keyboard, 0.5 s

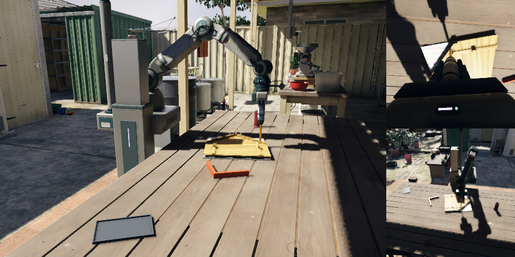R 311 304 1357, 1 100 0, -19 1 -98, 32. Base. Camera 451, 0 25 97, 100 1 0

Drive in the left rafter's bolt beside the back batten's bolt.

> x10
